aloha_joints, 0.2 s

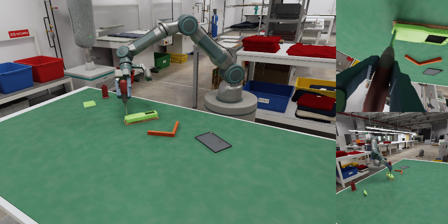R joints 49 39 79 50 69 -111, 585 -375 152, 56 44 -70, -63 77 -1, 32. Torso joints 14. Base. Camera 1448 383 588, -78 -47 -43, -50 86 -2
[0.861, 0.686, 1.372, 0.866, 1.210, -1.930, 0.35, 0.014, 0.000, 0.000, 0.000]

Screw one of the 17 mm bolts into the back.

[0.860, 0.687, 1.380, 0.870, 1.202, -1.938, 0.22, 0.014, 0.000, 0.000, 0.000]
